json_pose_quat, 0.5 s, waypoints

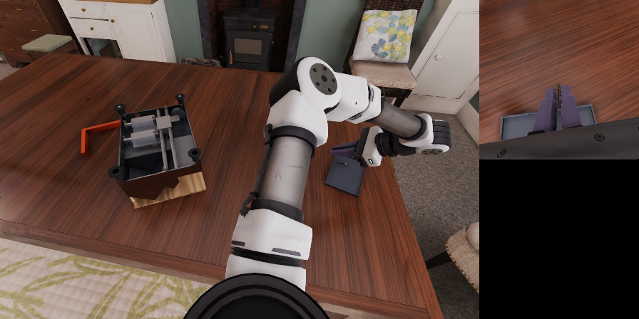R 767 -188 56, 32 69 -66, 94 -30 14, 8. Base. Head 11 48. Camera 247 15 543, 66 13 -74, 19 -98 0
{"arm": {"position": [0.767, -0.188, 0.056], "rotation": [0.189, -0.716, -0.561, -0.370], "gripper": 0.008}, "base": [0.000, 0.000, 0.000], "head": [0.189, 0.839]}

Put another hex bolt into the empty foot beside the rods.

{"arm": {"position": [0.690, -0.015, 0.121], "rotation": [0.086, -0.797, -0.559, -0.212], "gripper": 0.000}}
